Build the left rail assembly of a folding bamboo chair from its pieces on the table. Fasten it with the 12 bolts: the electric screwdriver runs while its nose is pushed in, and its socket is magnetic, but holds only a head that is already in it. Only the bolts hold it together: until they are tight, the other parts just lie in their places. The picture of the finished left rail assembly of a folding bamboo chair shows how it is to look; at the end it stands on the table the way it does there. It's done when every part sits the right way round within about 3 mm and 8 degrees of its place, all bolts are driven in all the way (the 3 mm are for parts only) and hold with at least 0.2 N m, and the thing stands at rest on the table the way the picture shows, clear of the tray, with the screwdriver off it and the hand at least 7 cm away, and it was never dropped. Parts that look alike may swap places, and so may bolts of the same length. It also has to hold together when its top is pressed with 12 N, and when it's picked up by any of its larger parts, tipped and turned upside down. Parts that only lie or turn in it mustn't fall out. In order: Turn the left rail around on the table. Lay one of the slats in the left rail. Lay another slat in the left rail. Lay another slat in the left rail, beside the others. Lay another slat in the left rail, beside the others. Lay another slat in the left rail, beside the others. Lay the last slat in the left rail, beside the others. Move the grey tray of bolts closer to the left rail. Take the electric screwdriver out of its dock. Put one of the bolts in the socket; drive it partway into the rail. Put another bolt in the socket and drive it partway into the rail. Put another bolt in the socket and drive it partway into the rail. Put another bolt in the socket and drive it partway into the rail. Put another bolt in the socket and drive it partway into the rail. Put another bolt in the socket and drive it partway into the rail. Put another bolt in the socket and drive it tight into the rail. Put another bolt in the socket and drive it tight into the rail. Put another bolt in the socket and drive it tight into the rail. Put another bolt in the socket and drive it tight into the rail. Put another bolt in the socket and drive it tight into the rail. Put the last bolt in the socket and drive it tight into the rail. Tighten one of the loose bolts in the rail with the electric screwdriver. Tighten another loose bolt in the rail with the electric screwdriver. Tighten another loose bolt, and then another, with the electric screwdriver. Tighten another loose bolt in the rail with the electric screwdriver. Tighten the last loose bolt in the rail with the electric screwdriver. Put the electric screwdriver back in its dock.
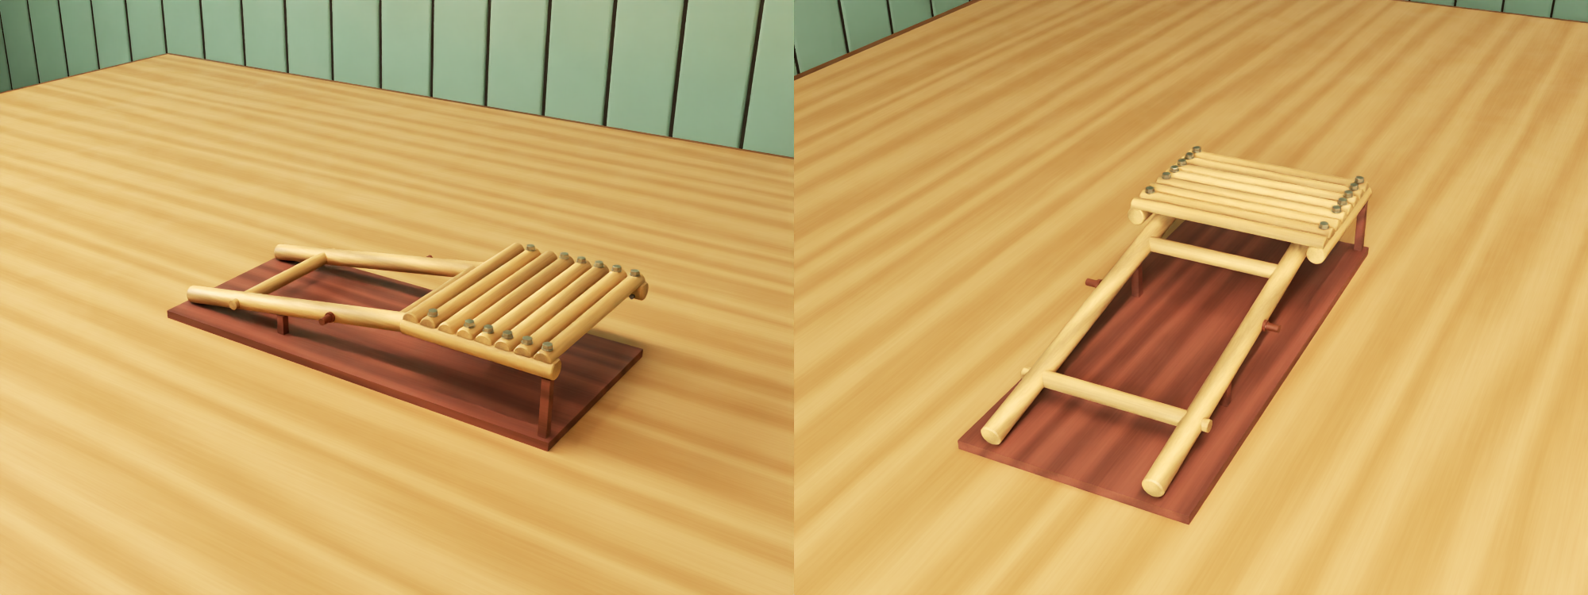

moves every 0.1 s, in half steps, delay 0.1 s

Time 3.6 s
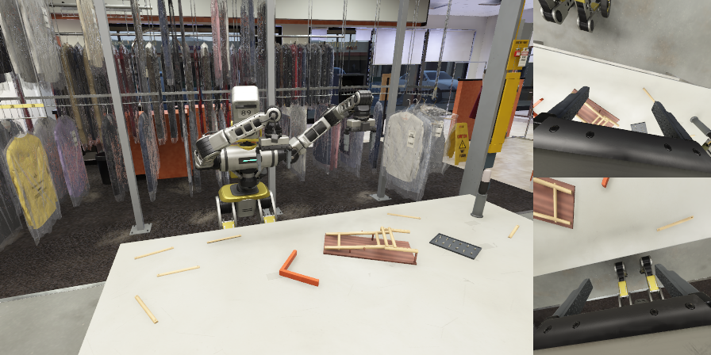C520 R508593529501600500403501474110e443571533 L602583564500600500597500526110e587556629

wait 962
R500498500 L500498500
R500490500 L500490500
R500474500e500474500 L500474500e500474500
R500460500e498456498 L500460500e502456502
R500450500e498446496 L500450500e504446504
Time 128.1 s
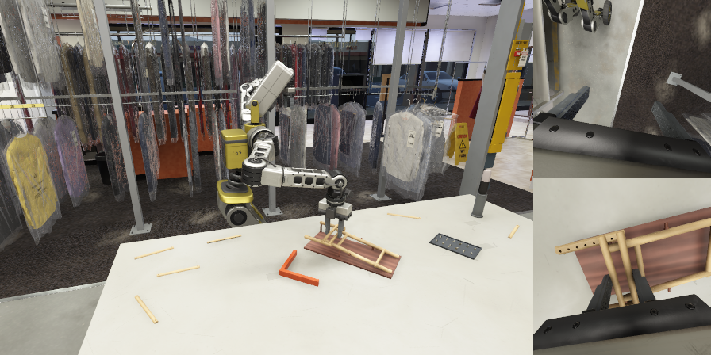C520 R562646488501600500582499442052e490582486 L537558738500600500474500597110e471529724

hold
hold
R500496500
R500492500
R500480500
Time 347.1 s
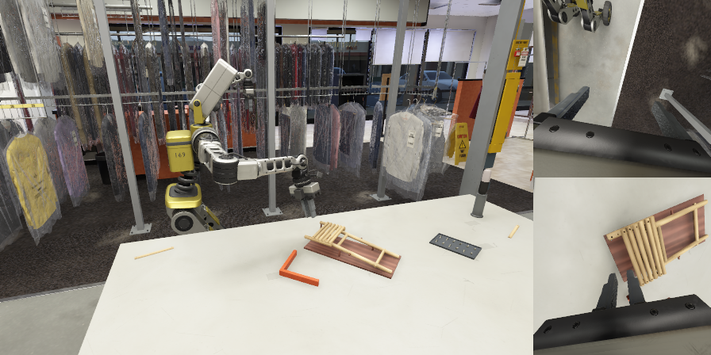C520 R539633504520597486567476430032e467575473 L472558723500600500473500596110e406528708

R444508544518526518523
R448506540516524516500
R454504536514520516500
R466504526510514512500
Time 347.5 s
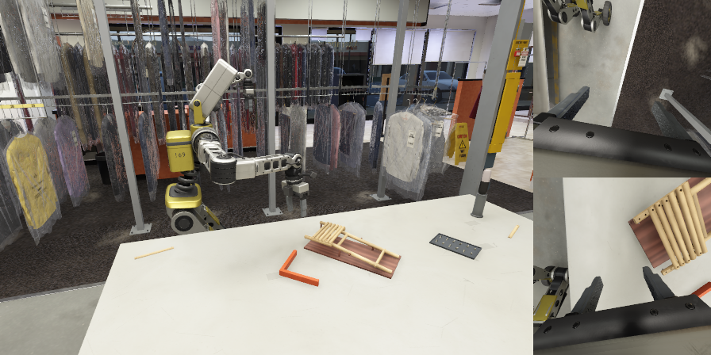C520 R527635513506600497554494416071e466575473 L472558723500600500473500596110e406528708

R476502518506510508500
R486500508
R496500502502502502500
hold
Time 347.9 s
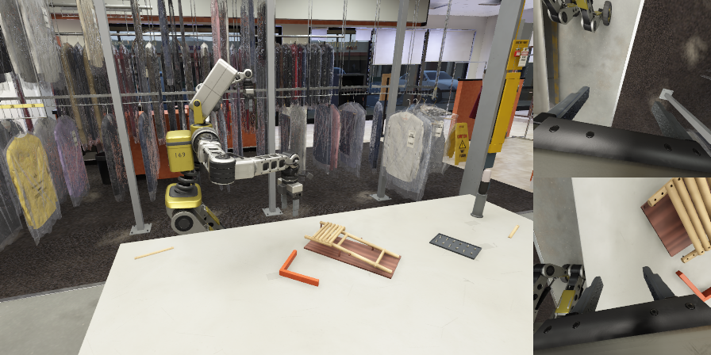C520 R523635516501600500549500413071e465575473 L472558723500600500473500596110e406528708

hold
hold
B499500500
B495500500
B488500500
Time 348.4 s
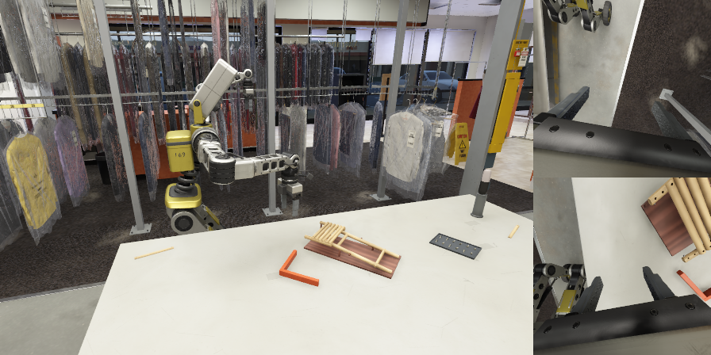C520 R523635516500600501549501413071e465575473 L472558723500600500473500596110e406528708

B479500500
B471500500
B463500500
B457500500
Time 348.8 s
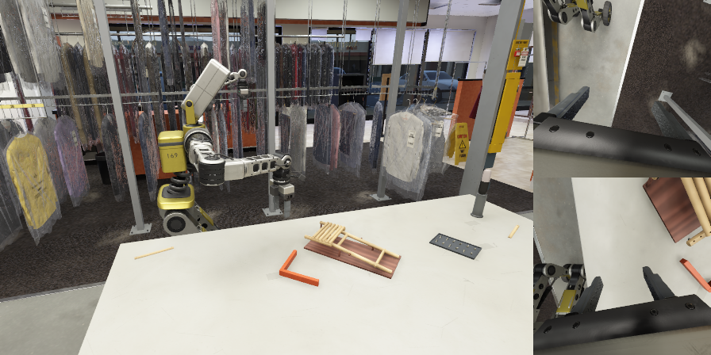C520 R513635514500600501549501413071e457575470 L462558720499600500473500596110e398528706

B451500499
B446500499
B442500500
B438500500
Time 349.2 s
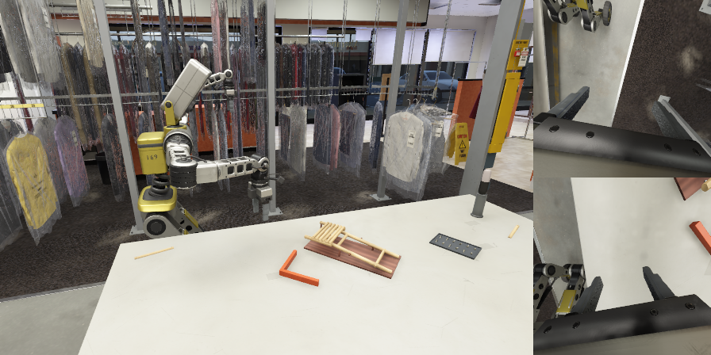C520 R487635507500600501549501413071e430575463 L437558713499600500473500596110e371528699

B434500500
B432500500
B431500500
B431500499
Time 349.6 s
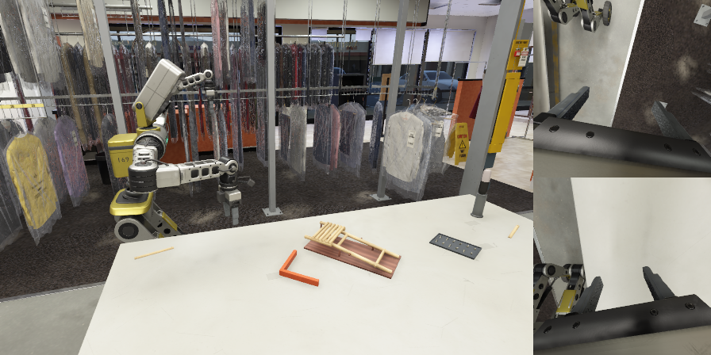C520 R458635499500600501549501413071e400575455 L408558705500600500473500596110e342528691

B432500499
B433500500
B436500500
B439500500
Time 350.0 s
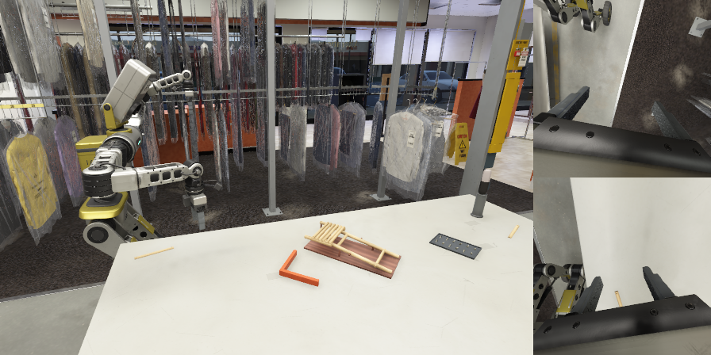C520 R432635492500600501549501413071e378575449 L382558698500600500473500596110e320528685

B443500500
B448500499
B454500499
B460500500
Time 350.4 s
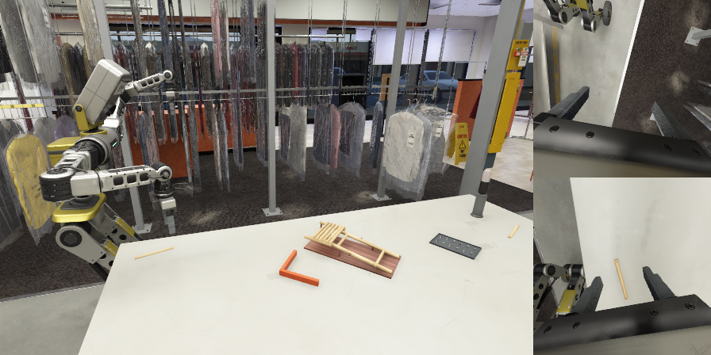C520 R406635485500600501548501413071e348575441 L356557691500600500474500596110e291528677

B467500500
B474500500
B482500500
B490500500
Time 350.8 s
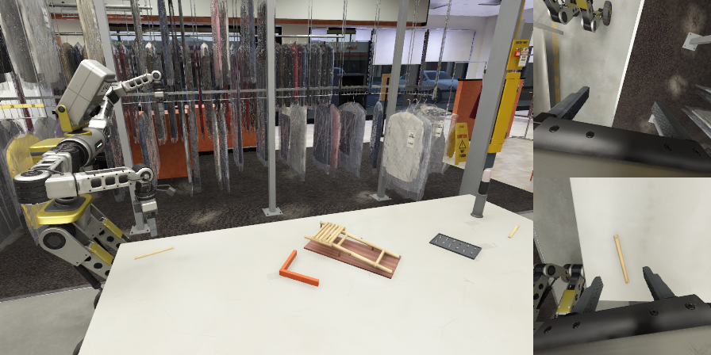C520 R394635482500600501548501413071e336575438 L345557688500600500474500596110e279528674

hold
hold
hold
hold
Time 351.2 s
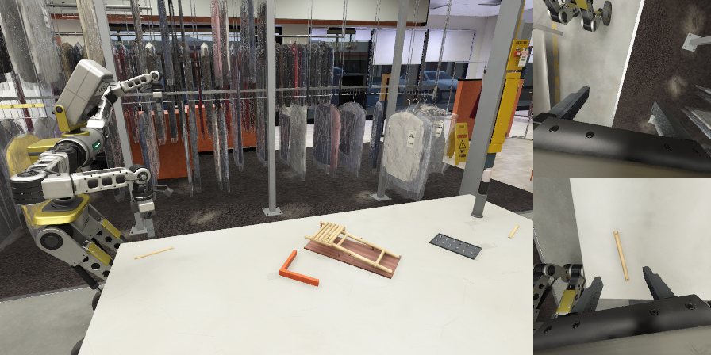C520 R394635482500600501548501413071e336575438 L344558688500600500474500596110e278528674

hold
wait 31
R500500500500500500460
R500508500500500500460
R500520500500500500460
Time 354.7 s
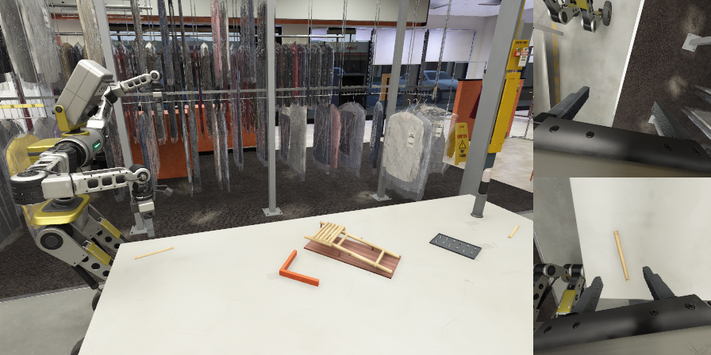C520 R394635482500600501548501413071e336575438 L344558688500600500474500596110e278528674

R500538500500500500478
R502554500
R504564500
R504564500
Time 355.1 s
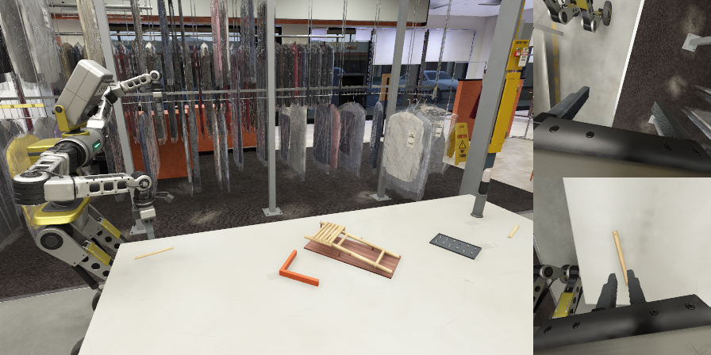C520 R394645482500600501548501412019e338576439 L344558688500600500474500596110e278528674

R502554502
R502540500
R500528500
R500516500
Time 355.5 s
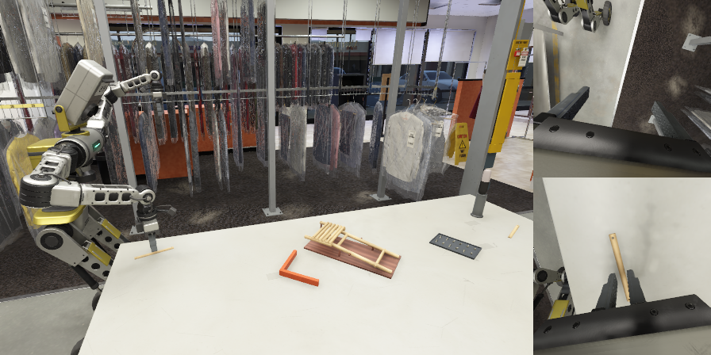C520 R394656482500600501548501413019e340578440 L344558688500600500474500596110e278528674

R500506500
R500502500
hold
hold
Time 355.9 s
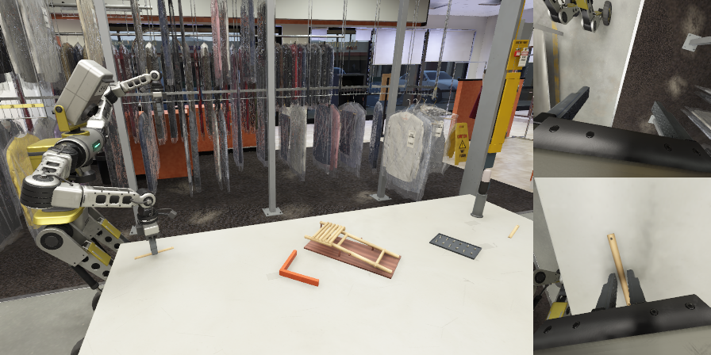C520 R394657482500600501548501412019e340578440 L344558688500600500474500596110e278528674

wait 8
R500502500
hold
R500506500
R500508502
R500508502
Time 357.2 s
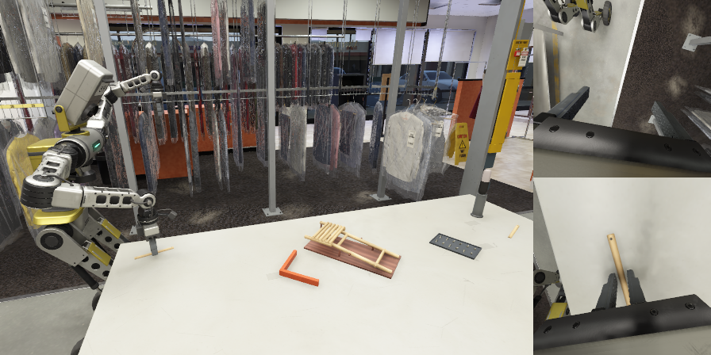C520 R394658482500600501548501412019e340578440 L344558688500600500474500596110e278528674

R500506500
R500508500
R500500500
hold
hold
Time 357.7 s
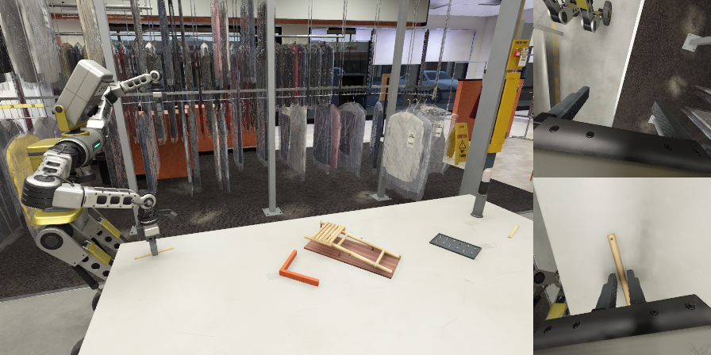C520 R394659482500600500548500412019e341579440 L344558688500600500474500596110e278528674

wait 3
R500500500500500500497
hold
R500500500500500500497
hold
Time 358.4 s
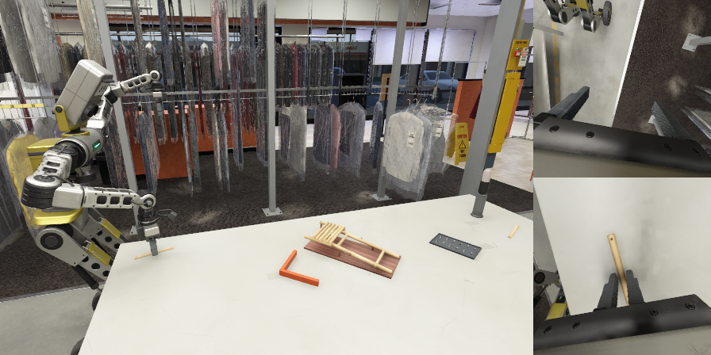C520 R394659482500600501548501412016e341579440 L344558688500600500474500596110e278528674

R500500500500498500497
hold
R500500500500500500500
hold
